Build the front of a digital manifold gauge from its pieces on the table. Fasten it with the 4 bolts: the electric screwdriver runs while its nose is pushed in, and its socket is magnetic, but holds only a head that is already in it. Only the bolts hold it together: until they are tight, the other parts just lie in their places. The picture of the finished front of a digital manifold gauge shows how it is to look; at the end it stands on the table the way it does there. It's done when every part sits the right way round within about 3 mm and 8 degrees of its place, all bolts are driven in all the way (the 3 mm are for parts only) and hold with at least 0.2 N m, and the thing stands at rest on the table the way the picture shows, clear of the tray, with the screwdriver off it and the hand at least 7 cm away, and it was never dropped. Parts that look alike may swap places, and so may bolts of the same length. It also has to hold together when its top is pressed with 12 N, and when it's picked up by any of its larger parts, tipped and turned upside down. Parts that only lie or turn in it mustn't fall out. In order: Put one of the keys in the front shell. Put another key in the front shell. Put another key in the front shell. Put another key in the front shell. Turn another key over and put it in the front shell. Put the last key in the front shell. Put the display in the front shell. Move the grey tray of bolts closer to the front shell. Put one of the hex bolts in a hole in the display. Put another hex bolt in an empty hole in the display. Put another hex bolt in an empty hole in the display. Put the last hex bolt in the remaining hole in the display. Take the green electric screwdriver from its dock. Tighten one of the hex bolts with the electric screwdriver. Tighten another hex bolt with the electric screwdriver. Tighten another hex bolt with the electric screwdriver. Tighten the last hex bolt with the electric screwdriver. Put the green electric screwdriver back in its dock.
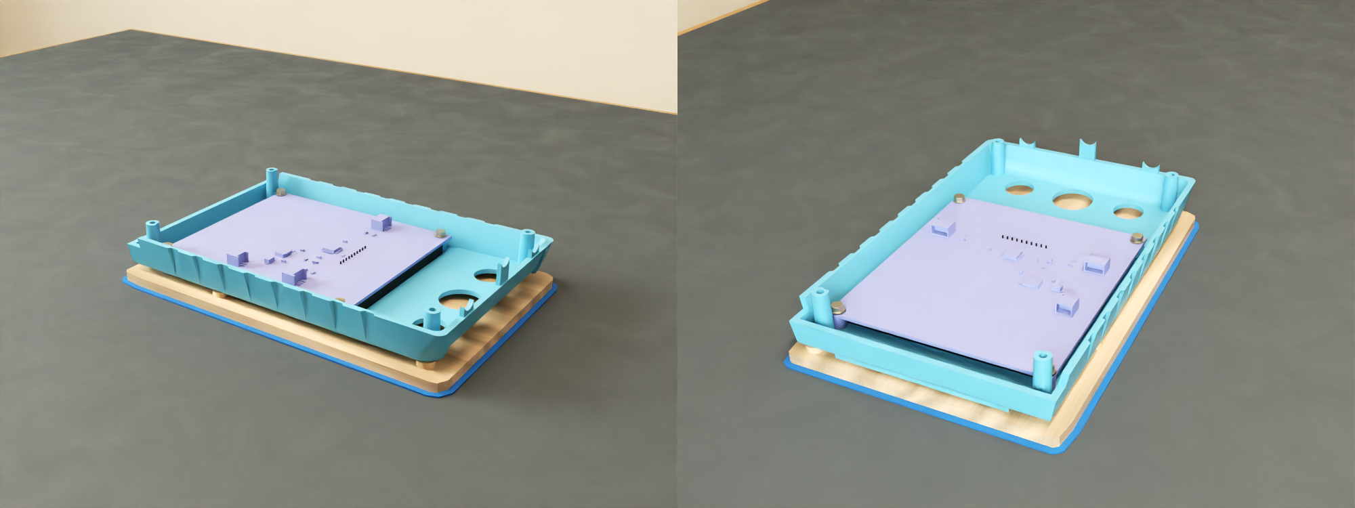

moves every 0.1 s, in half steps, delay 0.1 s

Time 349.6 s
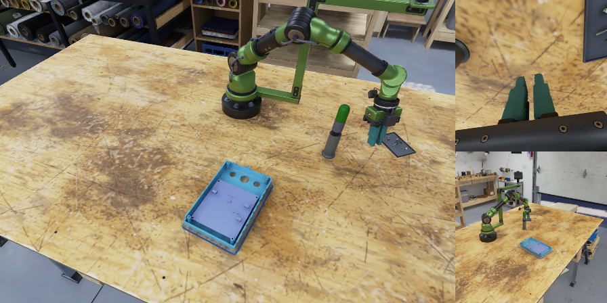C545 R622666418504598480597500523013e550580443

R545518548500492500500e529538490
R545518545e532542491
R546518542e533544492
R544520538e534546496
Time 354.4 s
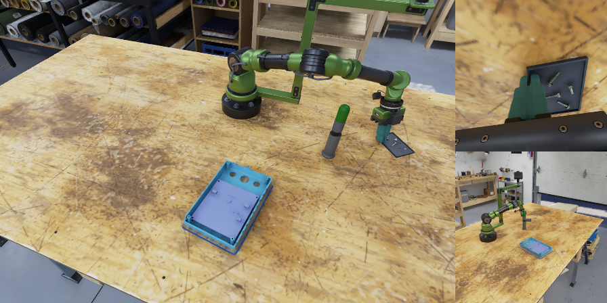C545 R637680434506598481596500529003e559600435

R441496475
R432494472499504501500e444478470
R432494472
R434496473
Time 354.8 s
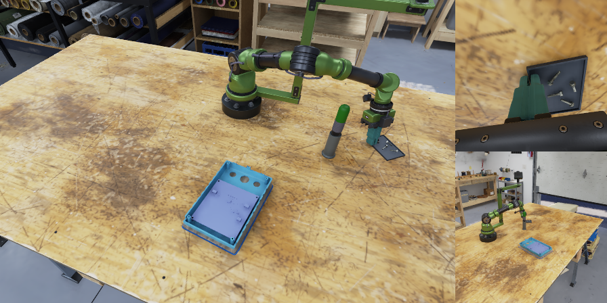C545 R627679430507598480596499530002e551597431

R438498475
R452500482
R463502485
R515500505500500500500
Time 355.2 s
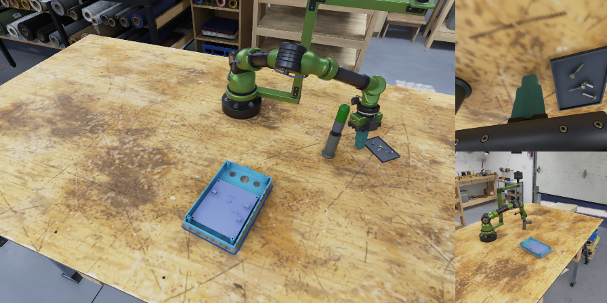C545 R614679424506598480596500528000e538592426

hold
hold
hold
hold
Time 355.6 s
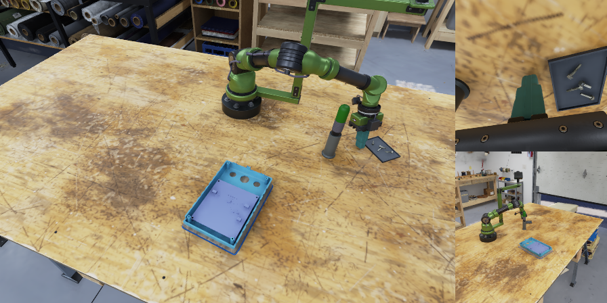C545 R616679425506598480596500528000e542593427

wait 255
R500498500
R500490500
R504480499500500500540
R529472496500498500540
R557470492500494500540
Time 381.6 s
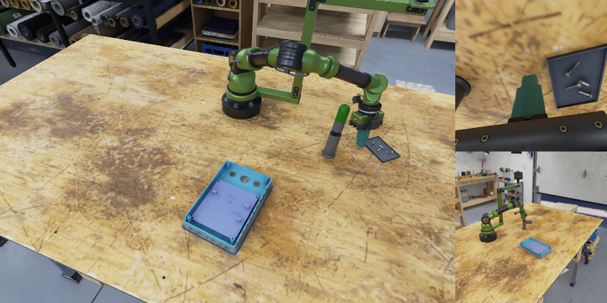C545 R617676425506598480596500528000e543592429

R576474492500492500540
R580482491500492500540e561530523
R560496492500494500540
R532512493500496500540
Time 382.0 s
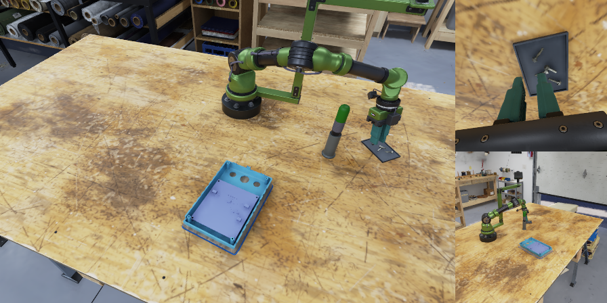C545 R633671423507598481594500533035e554597433

R512512495500498500540
R504504499499498499533
hold
R500500500
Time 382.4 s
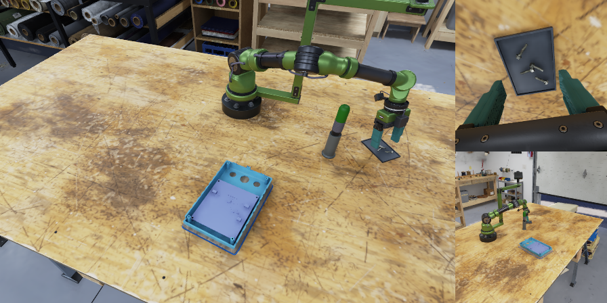C545 R635673423507598481594500534085e556598433

hold
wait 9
R500502500
R501510501
R503518500
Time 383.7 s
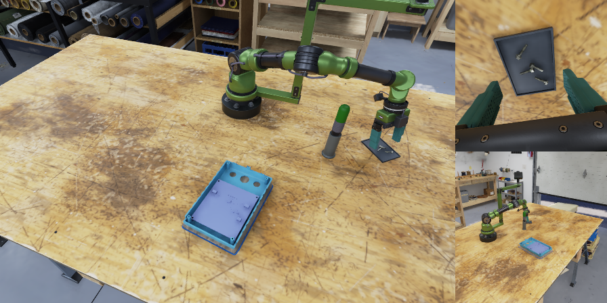C545 R635674423507598480594500535089e556599433

R501526501
R501530501
R500526503
R500518500
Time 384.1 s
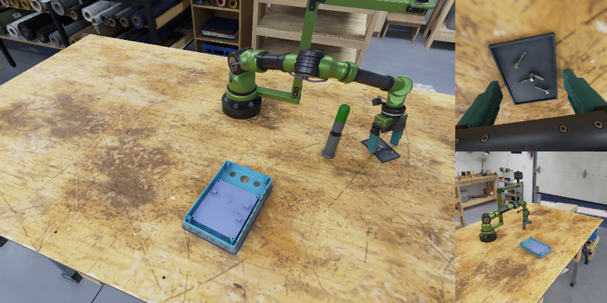C545 R636679423507598480594500535089e556601433

R499510499
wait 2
R500500500500500500460
R500498500500500500460
R500498500500500500460
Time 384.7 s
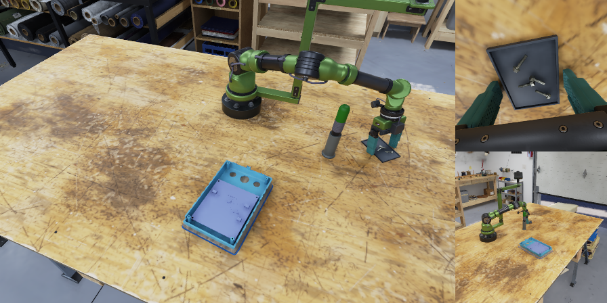C545 R635681423507598480594500535089e557602433

hold
R500500500500500500460
R500500500500500500490
R500500500500500500490
R500500500500500500490
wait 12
R500492500
R500484500
R500476500
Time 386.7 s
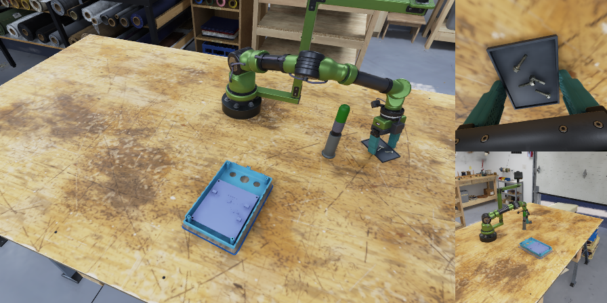C545 R635680423507598480594500535078e557602433

R500474500
R500476500
hold
hold
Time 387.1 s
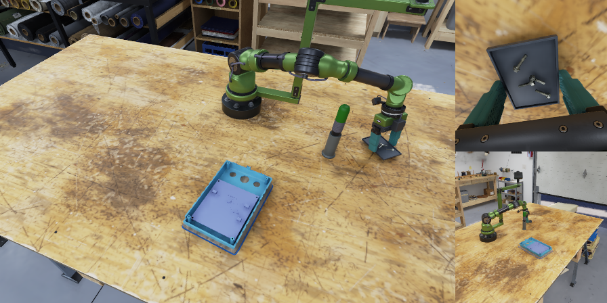C545 R635677423507598481594500535078e556600433

hold
hold
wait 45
R500488500
R500480497
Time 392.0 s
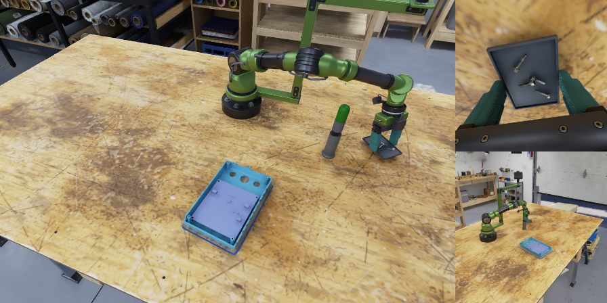C545 R635676423507598480594500535078e556599433

R498468491e496494498
R494468478500498500500
R487478458500496500500
R484488442500496500500
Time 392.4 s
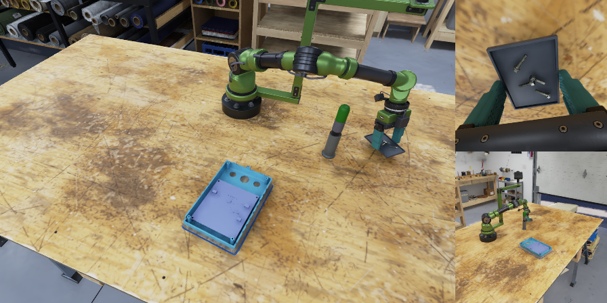C545 R634672420507598481593500536078e555598433

R483492435500496500500
R483492435500494500500
R481492437499494501500
R480492435499494501500
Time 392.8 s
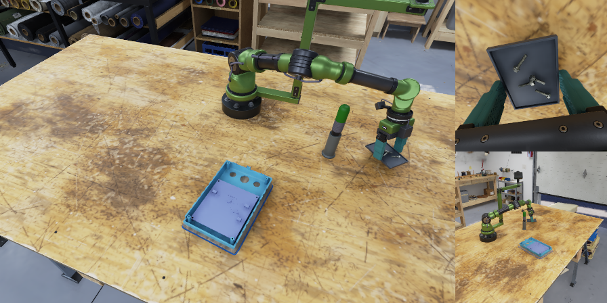C545 R631671406508598481592500539078e551599430

R475492436500492500500
R468492434499492499500e473512479
R464492438499490499500
R455494441500490500500
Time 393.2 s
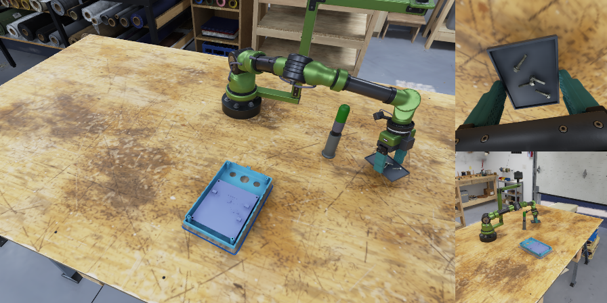C545 R625671392509598481590500545078e547601426

R450494443500488500500
R441496445500488500500
R436496449500486500500
R433496452499486501500
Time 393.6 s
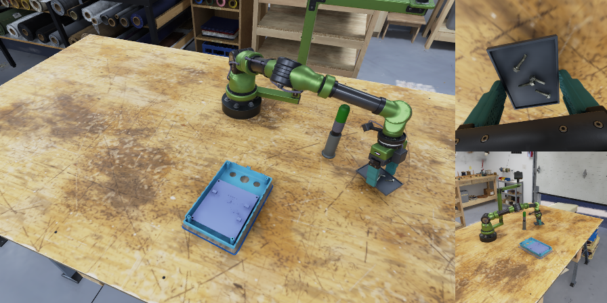C545 R613671380511598482585500553078e538601422

R433496458500484500500
R428498465500482500500
R423502480500482500500e427496487
R421506498500480500500
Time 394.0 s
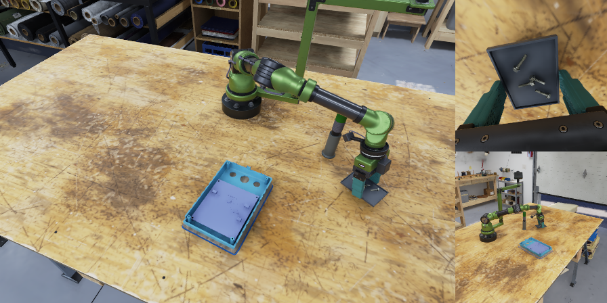C545 R596672372513598484577500564078e522600418

R421506514501478501500
R422504527501478501500
R426506534500480500500
R428510540500482500500e423486512
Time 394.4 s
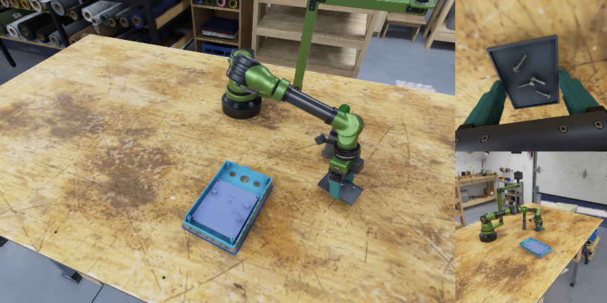C545 R582674375515598486567500575078e509597418

R434508546501482501500
R438506550501484501500
R442504555500484500500
R441502557500486500500
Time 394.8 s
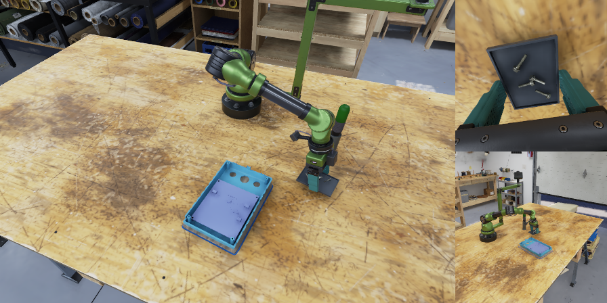C545 R568676385517598488557501582078e493594422

R440500559500488500500e437486532
R441498557501490501500
R441498557503490500500
R442498555500492500500
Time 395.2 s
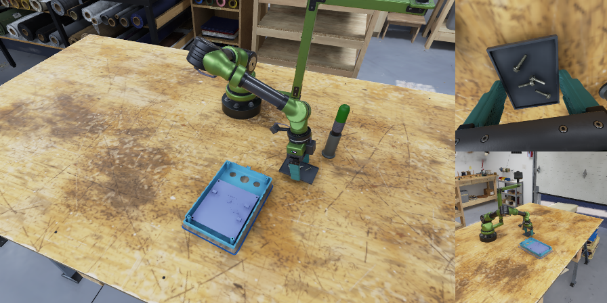C545 R554677399518598490548500588078e477589431

R440496550500494500500
R438496544501496501500
R435496539501496501500e446492551
R434496534
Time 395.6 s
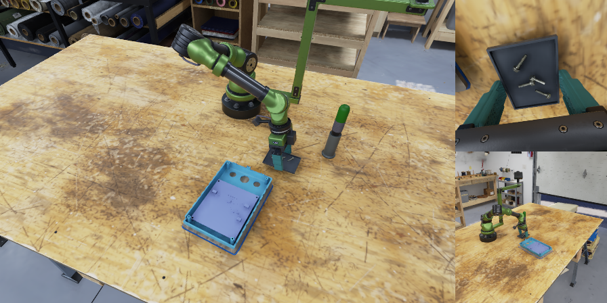C545 R542677408518598490545501589078e469586439

R433494530
R430494527
R430494527
R430496527500500500500
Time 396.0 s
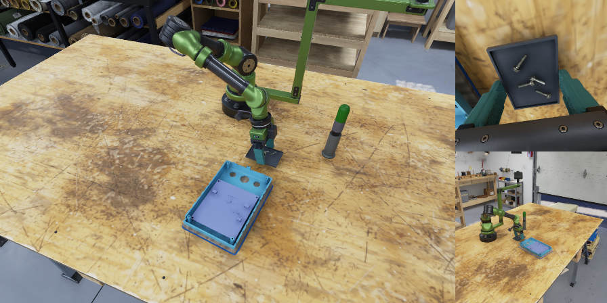C545 R526677415518598491544500590078e456584455

R432496526e460504570
R432496523
R433496524
R438496523e492482569
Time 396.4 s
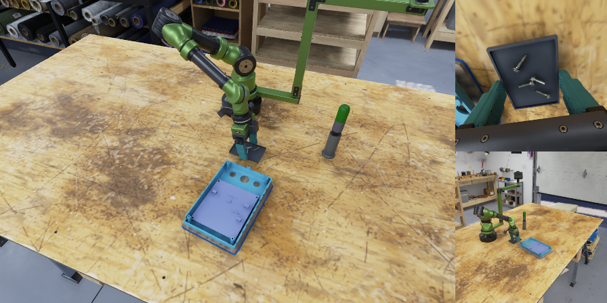C545 R511677421518598491544500590078e449584471

R448498522503500500500e538436549
R455498516e588394526
R453496510e601398515
R443494508e589424512
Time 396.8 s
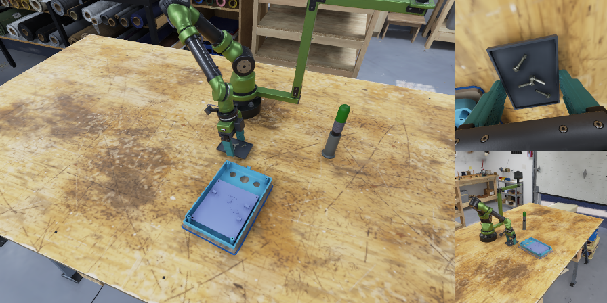C545 R502677424519598492544499590078e457573478

R436494509499502501500e569450511
R433494509e548468508
R433496509e527482506
R432496504e511494503
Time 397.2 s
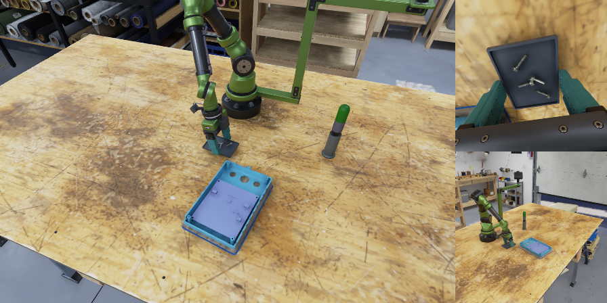C545 R487677426519598491545500590078e472561480

R432494499500502500500e501500501
R431494492e496504496
R433496485499502501500e491506487
R434496473499504501500e490510477
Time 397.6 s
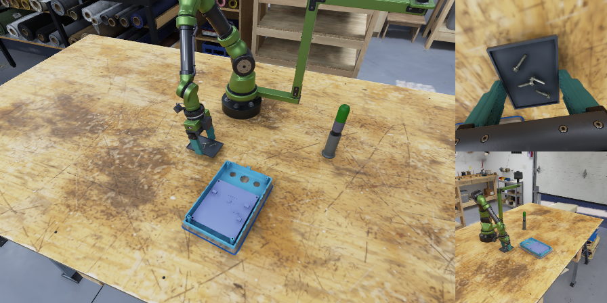C545 R474677425519598491545499589078e471561480

R434496462e488514468
R438496451500504500500e487518458
R444496446500504500500
R445494444499504501500
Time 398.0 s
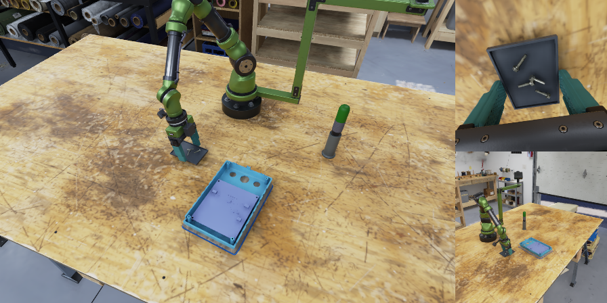C545 R461678417519598491548499588078e468564474

R447494446499504501500
R453494450499504501500
R460496458500504500500
R471502470
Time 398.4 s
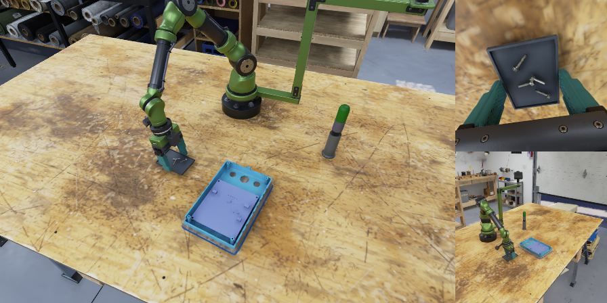C545 R451677406518598490550500586078e463570467

R480506480500502500500
R491508490
R496512496499500501514
R500508500500500500511
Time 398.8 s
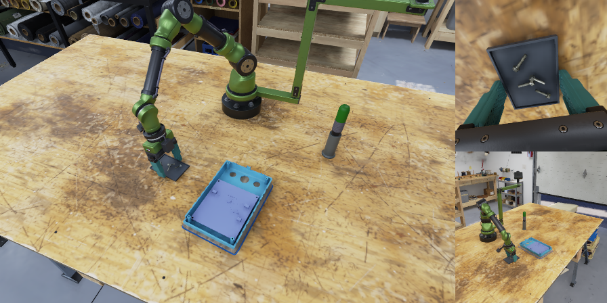C545 R447680402518598490551500586078e460574464

R501500501500500500500
hold
R500500500
R500494500
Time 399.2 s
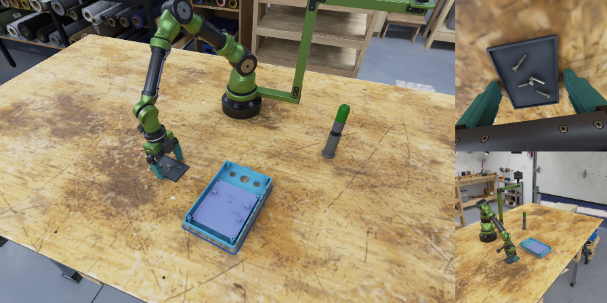C545 R447680402518598489551500586088e460575464

R499486501
R500476503
R499468501
R500472500
